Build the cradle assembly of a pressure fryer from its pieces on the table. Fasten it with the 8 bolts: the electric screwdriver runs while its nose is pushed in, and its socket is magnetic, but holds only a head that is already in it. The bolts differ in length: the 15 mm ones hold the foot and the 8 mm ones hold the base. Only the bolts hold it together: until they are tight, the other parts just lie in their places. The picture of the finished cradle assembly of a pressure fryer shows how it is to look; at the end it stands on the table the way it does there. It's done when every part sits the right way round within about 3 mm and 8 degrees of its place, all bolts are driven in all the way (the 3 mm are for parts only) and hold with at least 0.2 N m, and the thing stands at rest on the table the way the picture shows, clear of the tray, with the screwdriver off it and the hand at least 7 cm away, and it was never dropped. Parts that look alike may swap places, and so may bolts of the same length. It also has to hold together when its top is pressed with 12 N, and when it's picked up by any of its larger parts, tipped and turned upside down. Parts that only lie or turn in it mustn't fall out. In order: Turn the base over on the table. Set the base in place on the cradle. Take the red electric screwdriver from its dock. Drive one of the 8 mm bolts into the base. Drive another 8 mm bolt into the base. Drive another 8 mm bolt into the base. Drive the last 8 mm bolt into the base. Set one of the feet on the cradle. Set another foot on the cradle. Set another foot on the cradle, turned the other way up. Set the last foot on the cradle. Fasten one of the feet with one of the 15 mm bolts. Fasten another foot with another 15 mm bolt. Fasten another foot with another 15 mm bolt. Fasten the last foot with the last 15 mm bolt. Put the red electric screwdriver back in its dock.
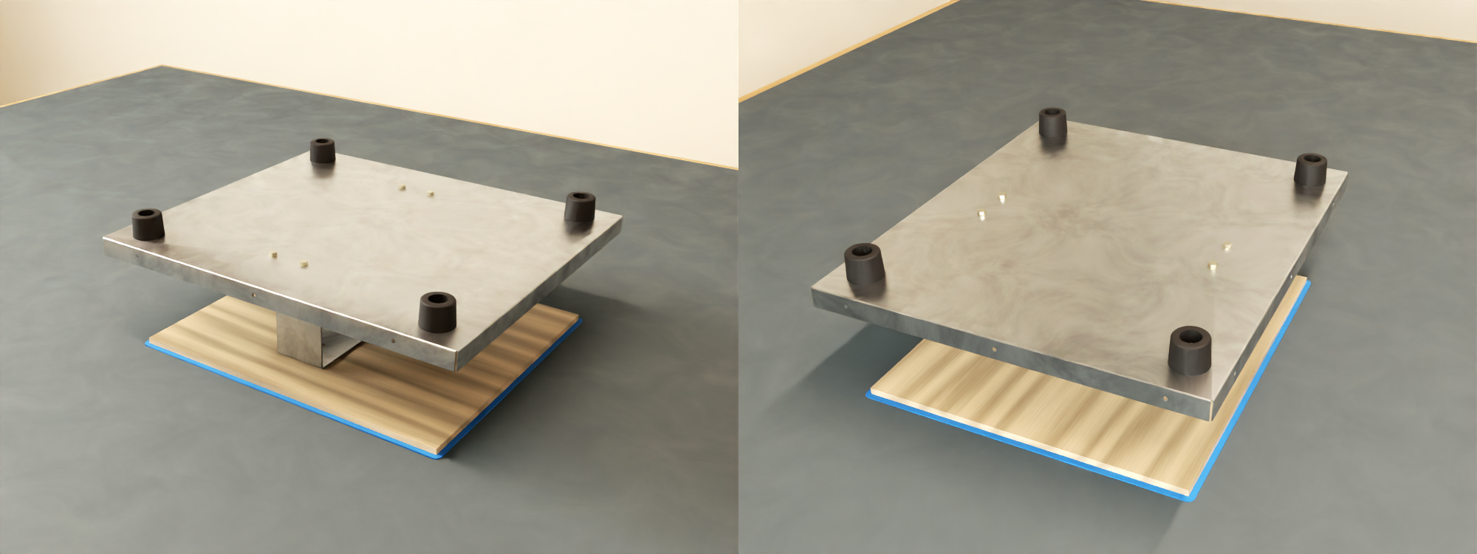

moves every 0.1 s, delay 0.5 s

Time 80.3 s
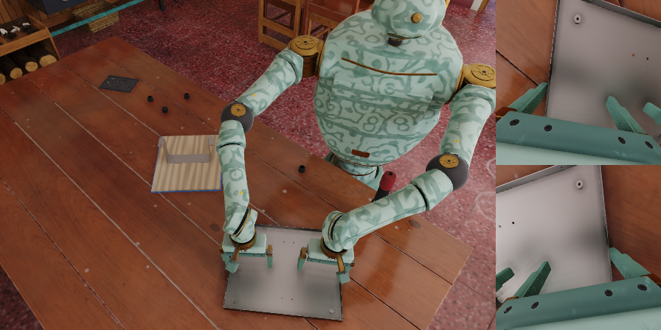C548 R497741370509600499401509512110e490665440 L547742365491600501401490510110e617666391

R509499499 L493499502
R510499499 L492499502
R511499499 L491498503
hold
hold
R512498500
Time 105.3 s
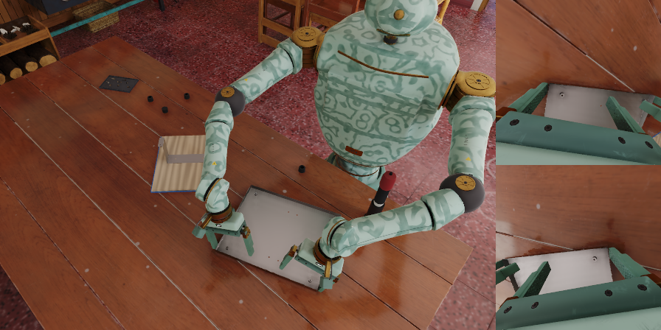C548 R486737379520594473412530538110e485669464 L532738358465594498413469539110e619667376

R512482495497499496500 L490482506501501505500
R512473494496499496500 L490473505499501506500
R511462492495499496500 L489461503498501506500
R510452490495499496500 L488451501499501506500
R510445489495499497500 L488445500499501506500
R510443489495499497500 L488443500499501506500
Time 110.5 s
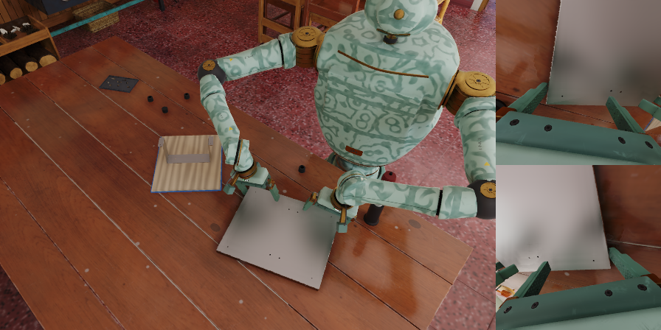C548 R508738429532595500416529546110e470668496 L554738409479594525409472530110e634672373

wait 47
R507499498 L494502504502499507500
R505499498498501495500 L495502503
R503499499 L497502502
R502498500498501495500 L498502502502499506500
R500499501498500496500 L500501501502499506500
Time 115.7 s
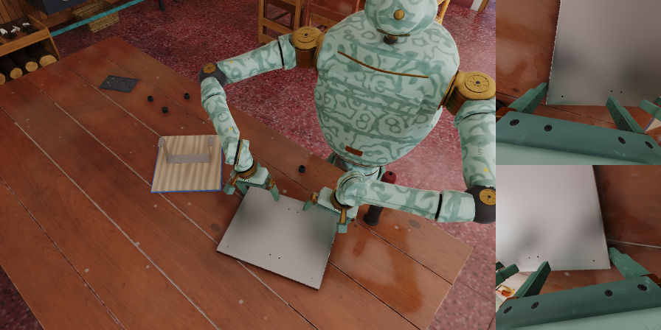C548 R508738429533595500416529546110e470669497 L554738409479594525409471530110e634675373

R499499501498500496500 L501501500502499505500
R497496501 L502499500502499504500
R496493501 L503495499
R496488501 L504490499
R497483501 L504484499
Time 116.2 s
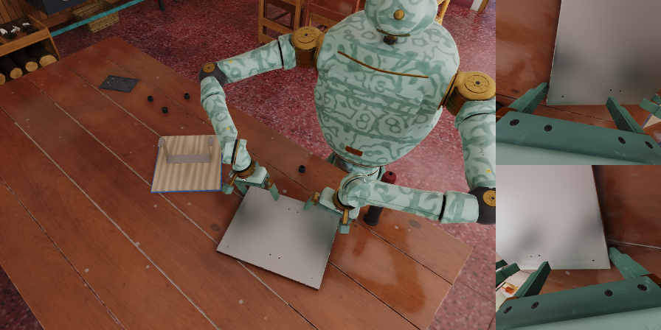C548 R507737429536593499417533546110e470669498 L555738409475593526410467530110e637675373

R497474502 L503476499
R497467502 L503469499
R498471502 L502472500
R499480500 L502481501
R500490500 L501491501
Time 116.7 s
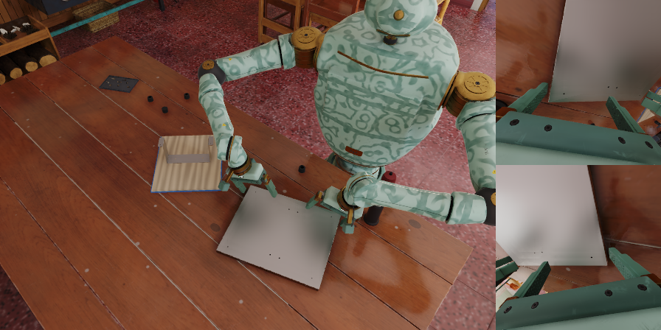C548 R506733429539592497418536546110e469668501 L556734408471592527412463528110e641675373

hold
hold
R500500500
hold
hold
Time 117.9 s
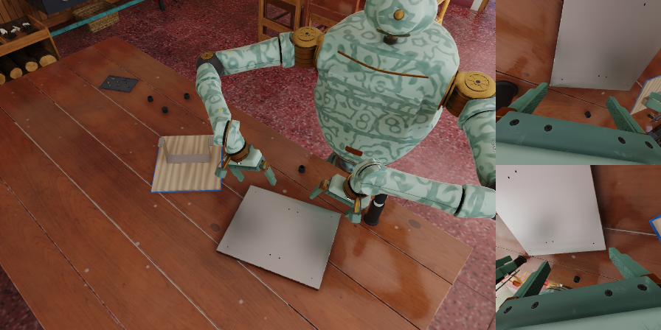C548 R505720430539592497418536546110e468662502 L557722408471591528412463528110e642669371

R501490500
hold
hold
hold
hold
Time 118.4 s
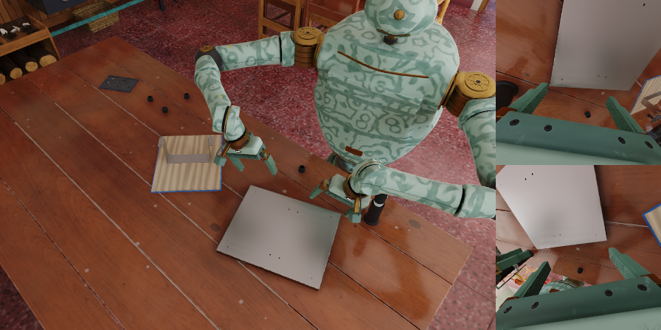C548 R505707430539592497418536546110e467657503 L557722408470591528412463528110e642669371

B500499499
B500494489
B499485472
B498476455
B498471445
B498471446
B498476456
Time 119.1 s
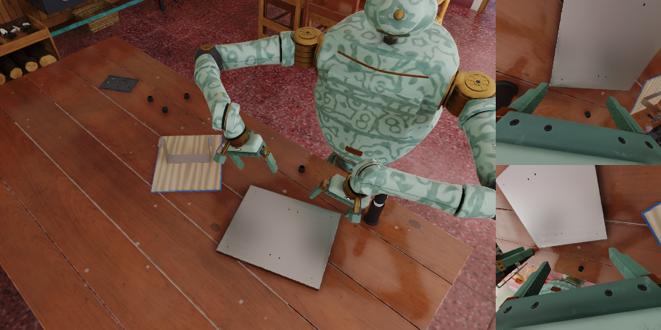C548 R505706430539592497418536546110e467657503 L557722408470591528412463528110e642669371

B499484471
hold
L502500498
hold
hold
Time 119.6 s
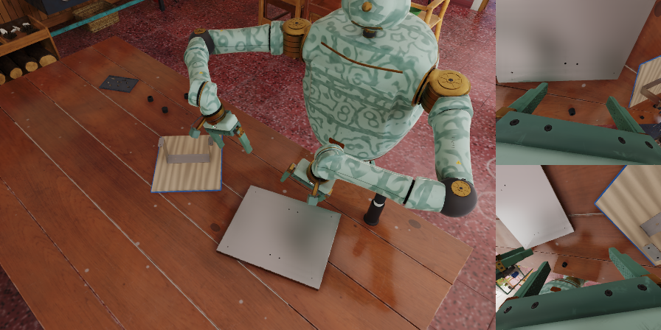C548 R485706455538592491427536558110e460657532 L533722425475592532417463542110e612669375

hold
hold
hold
hold
hold
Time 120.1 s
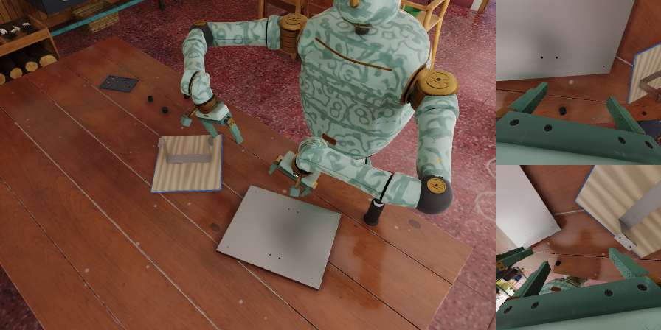C548 R481706463537592490430536561110e459657542 L527722430477591533419463546110e603669377

hold
hold
hold
hold
hold
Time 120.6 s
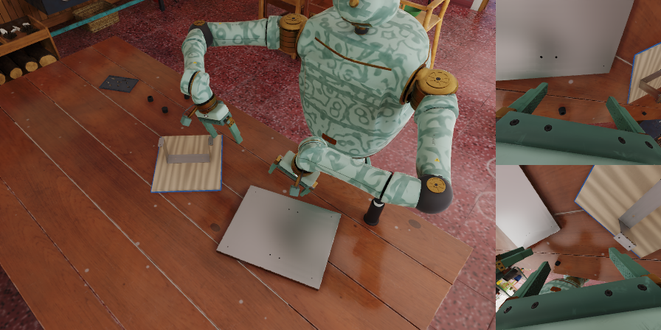C548 R480706463537592490430536561110e459657542 L527722430477591533419463546110e603669377

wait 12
R502500499500501500500 L500499498499501500500
R506501496501504501500 L498498494498505501500
R513503490503508502500 L496495486496511501500
R522507482506514504500 L494492474493518502500
R529510475507520505500 L492490463490525503500
R534512469508524506500 L490490455489531503500
R535512467507526506500 L490491453489533502500
R537513467507527506500 L489494451489535502500
R537512469506527506500 L488499452490535501500
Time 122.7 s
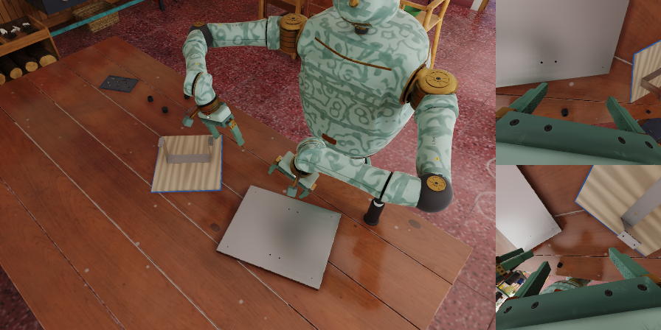C548 R483707461536593489433533566110e459657539 L526721428479592532423464553110e602667377

R536512468505527506500 L488504452490536500500
R535513467504527506500 L489508453491536500500
R537513467503527507500 L490510454492535499500
R538512467502527507500 L491514459493531499500
R538510468501527507500 L492520468495523499500
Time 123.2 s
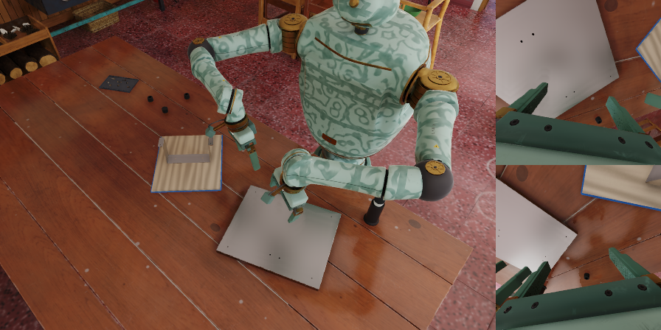C548 R500713445522597491465517592110e460662518 L521717405489597523465474590110e597655377

R535511471500525506500 L495523479497514499500
R527517478500519504500 L498519490
R517521487500512503500 L499513497
R507519495 L499506501
R501513500
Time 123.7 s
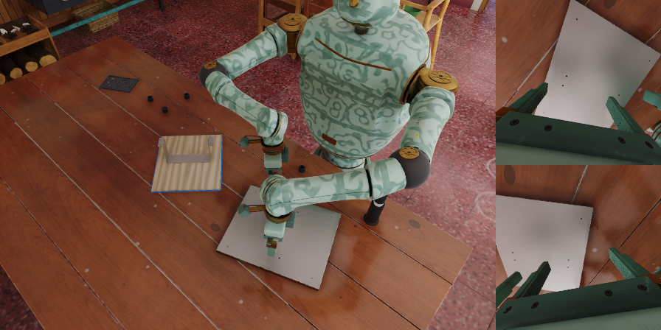C548 R519720428505600492512508599110e473666491 L515722381502599512526488596110e585652383

R500506501
hold
hold
hold
hold
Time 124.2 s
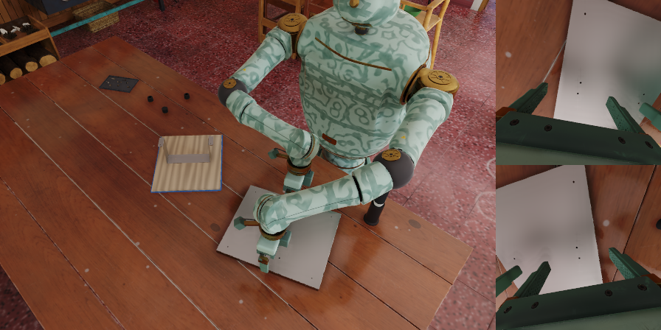C548 R531730418496600493540509591110e486672477 L513730375504599510537489592110e580657386

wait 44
R500501500 L500501501
R499505499 L500506502500501500500
R498510498 L500512504
R497515497 L501518506
R497517497 L501520507
R498515497 L500517506
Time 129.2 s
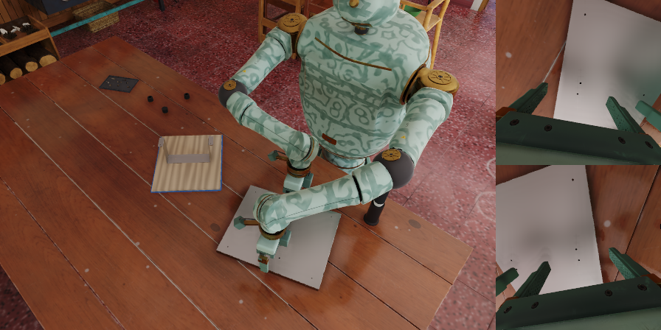C548 R531731418496600492539509592110e486672477 L513730375504599510537490592110e580657386

R499512498 L500512504
R499508498 L501508503
R500506497 L502506503
R499504497 L503504503
R499503497 L502502503
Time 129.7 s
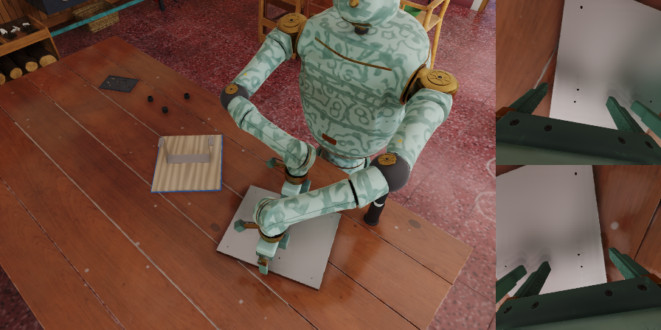C548 R530737417496600492539509592110e487675478 L513738377504599510538489592110e579661387

hold
L501502501
hold
hold
hold
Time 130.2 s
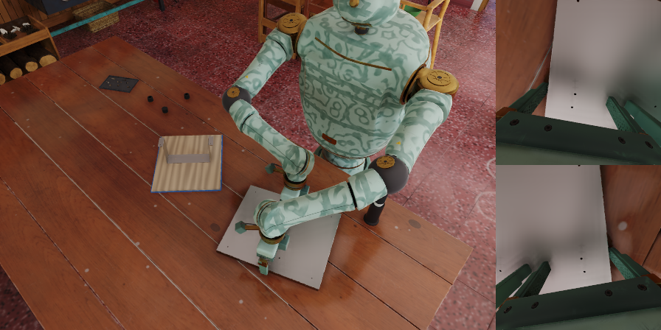C548 R529741415496600492539509592110e489678477 L514741379504599510538490592110e579663387

hold
R499501497 L502503504
R498501495 L503503506
R497501494 L503503507
hold
R497501494 L503503508
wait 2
L503503507
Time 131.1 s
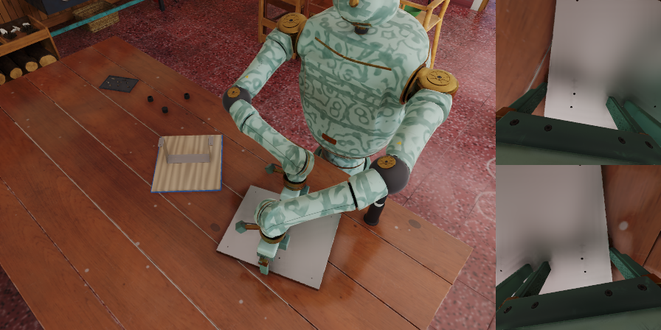C548 R529741415496600492539509591110e489678477 L514741379503599509538490592110e580663387

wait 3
R497500494 L503502507
R497497494 L503498507
R497491494 L503493507
R497482494500501500500 L503483508
R497473495 L502475509
R496464495 L502465509
R496458494 L501460508
R496455494 L501457508
R496459495 L502461509
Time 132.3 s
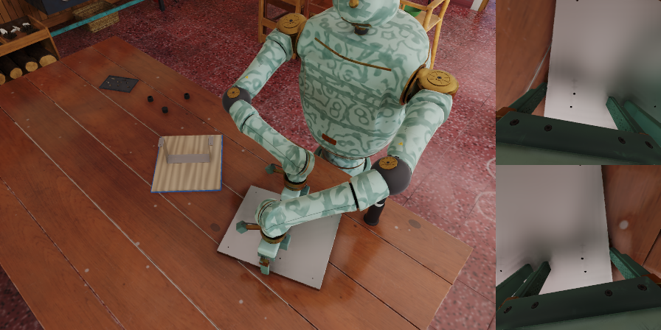C548 R530740414496600492539509592110e489676477 L515740378503600509538490592110e581661386

R496468495 L502470509
R496479495 L502481509
R496489494 L501490508
hold
hold
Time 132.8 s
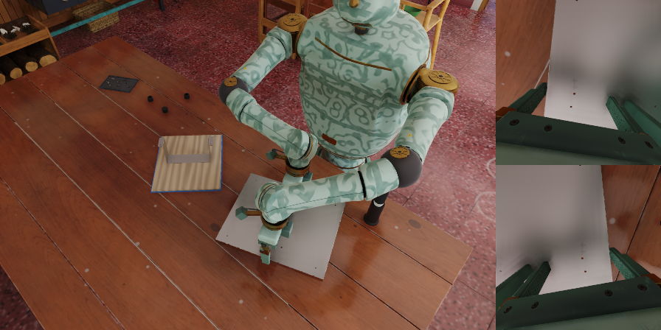C548 R530721414496600493539508592110e486664475 L515721379504600509538490592110e583649384

R496497495
Re500494499
hold
B500498501
B498493502
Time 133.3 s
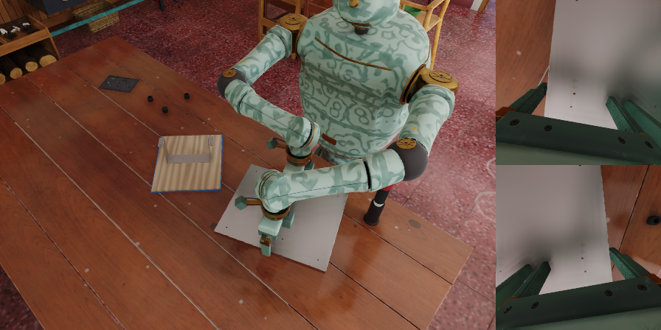C548 R529714414496600493539508592110e486661475 L515714379504600509538490592110e583647384

B497485504
B495477506
B494470509
B493464511
B491458513
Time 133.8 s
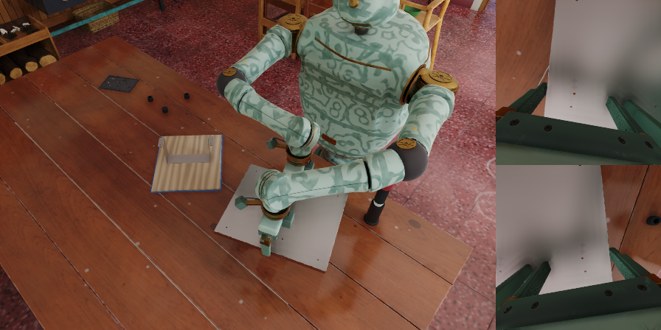C548 R529714415496600493539508592110e485660475 L514714379503600509538490592110e583647385

B490452514
L501498510 B489447516
B489443517
B488440518
B488438518
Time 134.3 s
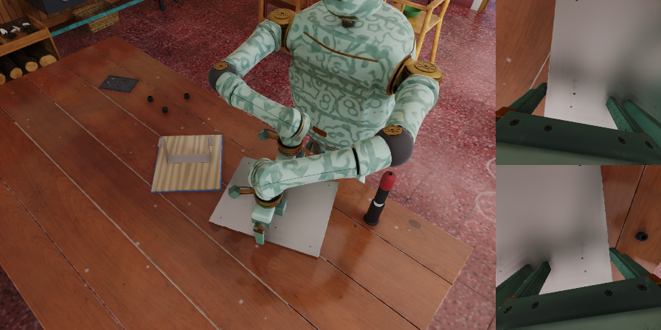C548 R523714425497600493536508593110e479660483 L510714389503600509535490593110e579647394

B488436519
B488436519
B487438518
B488440517
B488442517
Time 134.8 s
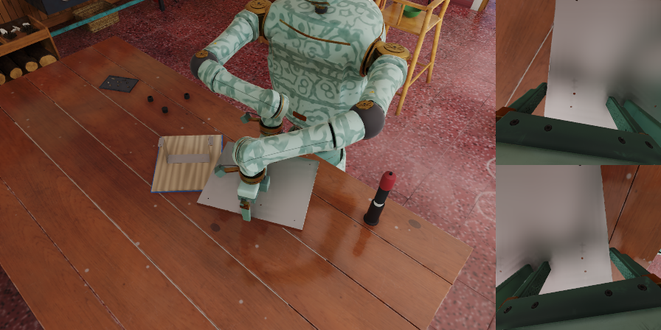C548 R510714448497600492530508595110e460660503 L498714410503600509529490595110e566647422

B489446516
B490450515
B491455513
B492462511
B494469509
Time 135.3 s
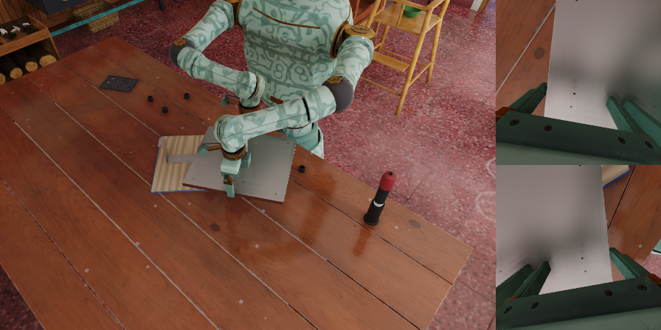C548 R496714467498600492524508597110e445660518 L487714429502600509523491597110e555647443

B495476507
B496483505
B498491503
hold
hold
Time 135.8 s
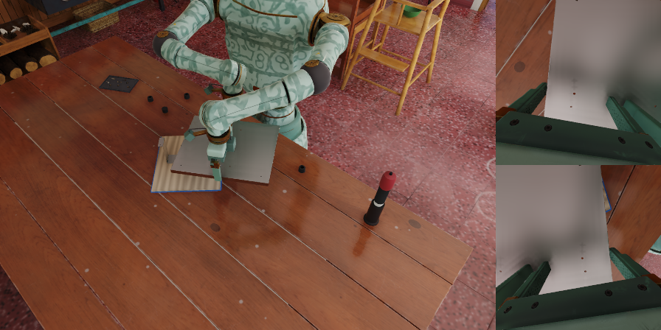C548 R484714482498600492519508598110e430660531 L477714444502600509518491598110e544647462

hold
hold
hold
hold
hold
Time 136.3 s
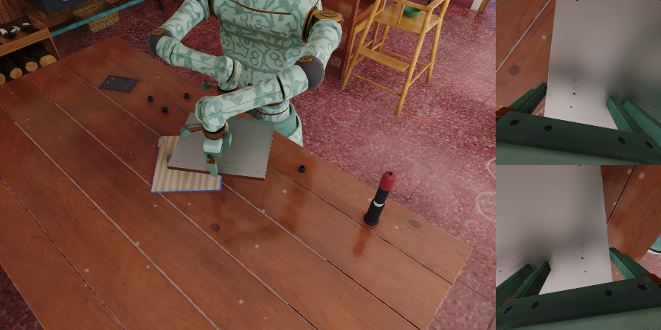C548 R481714485498600492518508598110e425660535 L474714447502600509517490598110e540647467

hold
hold
hold
hold
hold
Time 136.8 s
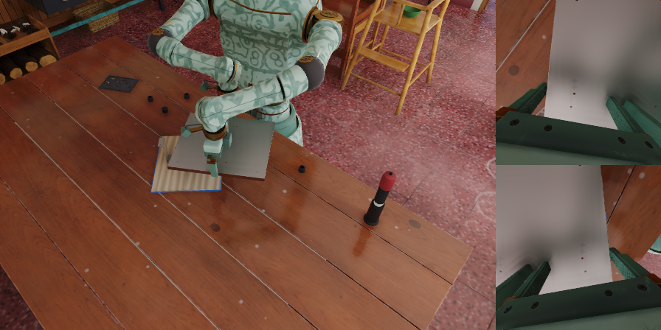C548 R481714485498600492518508598110e425660535 L474714447502600509517490598110e540647467

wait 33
R497497494499500500500
R495497494499499500500 L501499509501498500500
R493497494499496500500 L501499509501496500500
R490497494499493500500 L502499508501493500500
R487497494499490500500 L503498509501490500500
R485497495499487500500 L503498509501487500500
R483497495499485500500 L503498510501485500500
R483497494499485500500 L501498511501485500500
R482497493499485500500 L500498512501485500500
R481496493499484500500 L499497512501485500500
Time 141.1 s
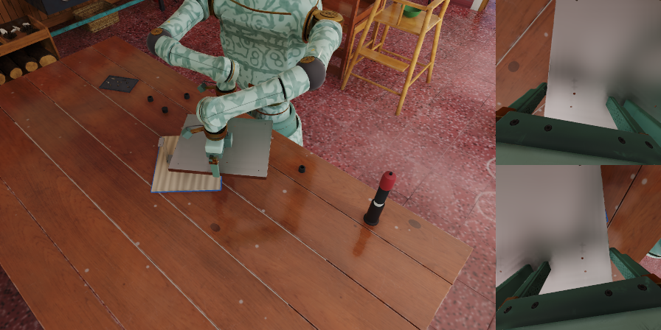C548 R478714485499600492510508599110e422660536 L475714447501600509508490599110e542647467

R481496493499484501500 L498497513501485500500
R480497493498484500500 L497497515501485500500
R480497493498484500500 L495498516501485500500
R481496493499485500500 L494498516502485501500
R482495493499485500500 L494497516502485501500
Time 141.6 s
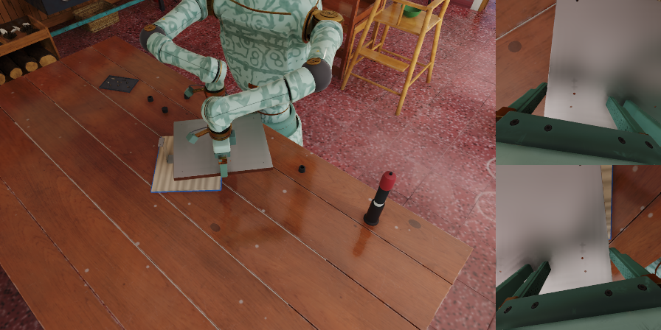C548 R469714485502600492482508598110e415658540 L477714447498600509480491598110e546647465

R483495491498484500500 L494497516502485501500
R482495491498484500500 L493497517502484501500
R483495491498484500500 L492497518502484501500
R484495491498484500500 L491497518502485501500
R485496491498484500500 L490497518501485501500
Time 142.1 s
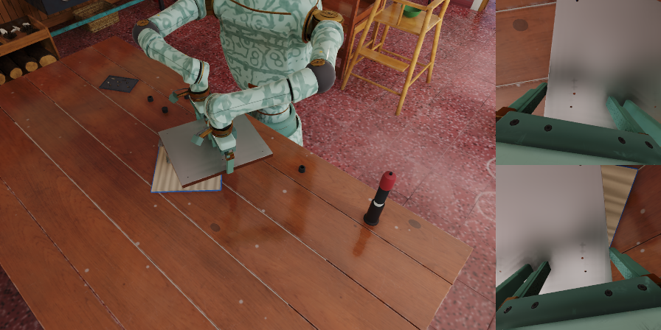C548 R459714485504600493456508590110e410656544 L476714450496600507455491589110e548648465

R487496490498484500500 L490497518501485501500
R488496490498484499500 L490497518502485501500
R489496489498483499500 L489497517502485501500
R490496489498483499500 L488496518501485501500
R492496490498484499500 L487496518501485501500
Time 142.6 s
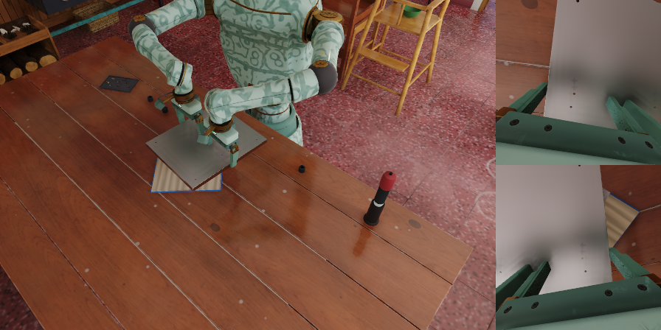C548 R447714482506600495430508571110e407653547 L475714455493600506428491569110e549649465

R493496490499484499500 L486497518501486502500
R493496491499484499500 L485497518501486502500
R495496490499483499500 L485496518501485502500
R496496490499483498500 L484494517500485501500
R498496491499484498500 L484494515500486501500
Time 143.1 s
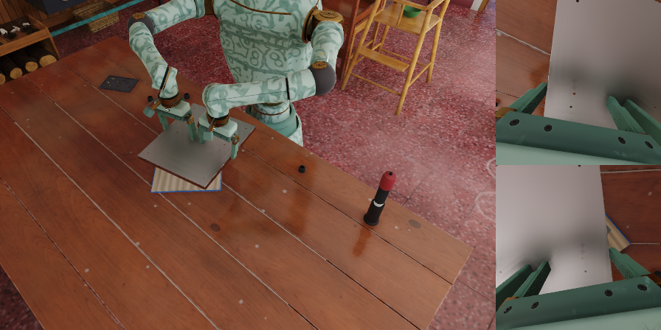C548 R437714478507600496412508547110e407652547 L472714460492600504411491544110e548650465

R499495491499485499500 L485496514500486502500
R501496492499486499500 L486497513500488502500
R502498494499489498500 L487499510500491502500
R503500498499493498500 L486502508500494502500
R503504500500496498500 L486505505
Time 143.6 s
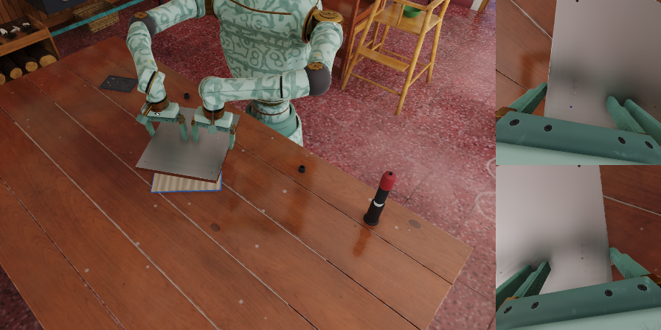C548 R430714474508600499403508522110e409651545 L468714466492600502402491519110e545650466

R506507501 L488507504500499501500
R508508501 L490508502
R510504501 L492505502
R511500501
R512498500
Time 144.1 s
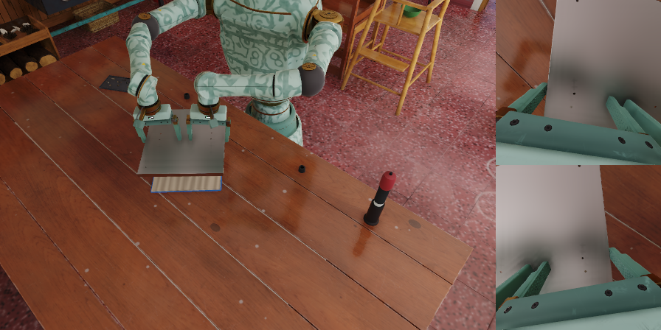C548 R425714471507600499400507501110e412650543 L464714471491600500400491498110e541652467

L494498501
R511499500 L494499502
R511499501
R511499501 L494498502
L494498502
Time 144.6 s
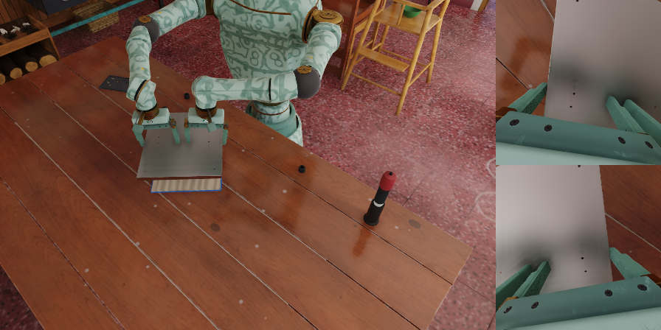C548 R423718471507600500400507499110e412653543 L462718472491600500400491496110e539654468

R511498500500499498500
R511497500
hold
hold
L494497501
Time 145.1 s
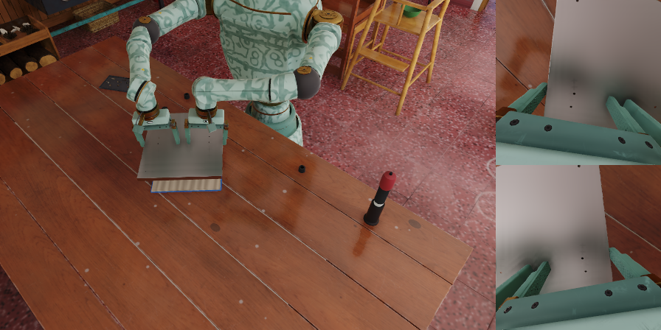C548 R423719471507600500400507499110e412653543 L462719472491600500400491496110e539655468

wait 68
R511497501
R512499502 L496499503
R514500503499499498500 L498501504499501502500
R514501503 L498502503
R513501502 L497501502
R511501501 L495501502499501501500
R510500501 L495500502
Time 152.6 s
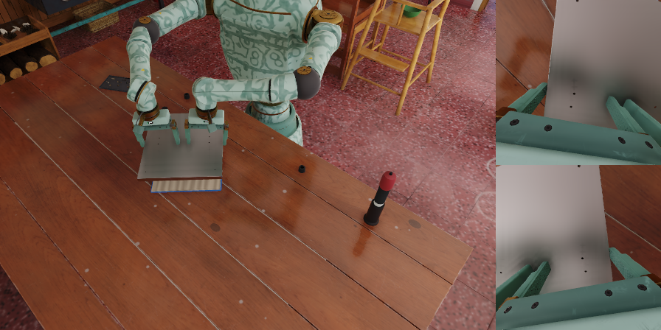C548 R423719471507600500400507499110e412653543 L462719472491600500400491496110e539655468

L496499502
R508498501 L497499502
L498499501
R507498501 L499498501
hold
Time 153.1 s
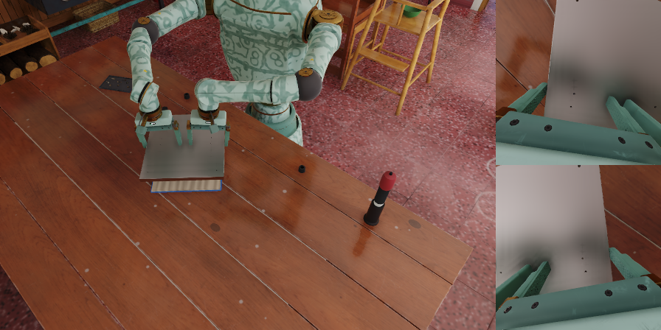C548 R424721472507600499400507499110e411654544 L463721473491600499400491496110e540656467

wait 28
R505498500
L497499500
hold
R504498500
R504499500
hold
hold
hold
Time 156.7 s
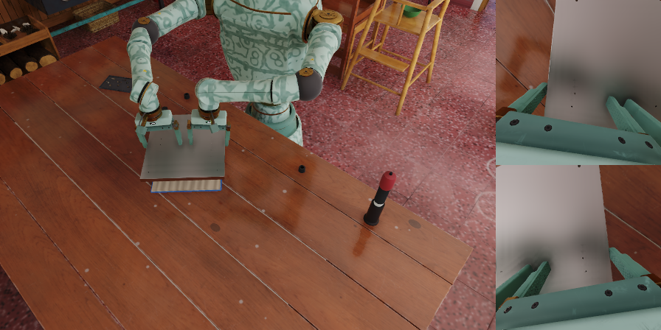C548 R425721472508600499400508499110e411654544 L464721473491600499400491497110e540656467

hold
hold
L497500499
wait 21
R505499500 L497499500
L496499499
R504499500
R504499501500500498500
R504499501
R504499501 L496499500
R504500501 L496500500
hold
hold
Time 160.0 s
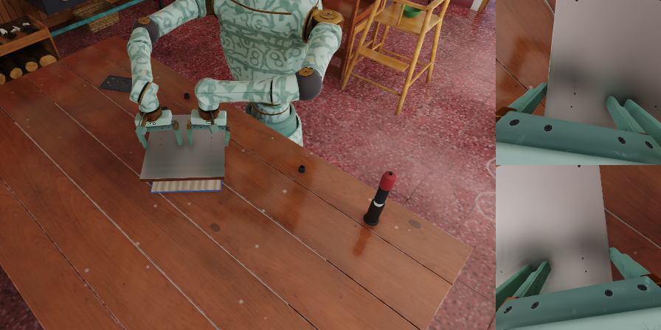C548 R424721472508600499400508499110e411654544 L463721473491600499400491497110e540656467

L497500500
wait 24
L497500500500501502500
R503500500500500498500 L498500499
R501499500500500497500 L499499499499501503500
R500499501500500496500 L501499499499500504500
R498498501500500496500 L502498499500500504500
R496493500 L503494500
R496488500 L504489501
R496484500 L504485502
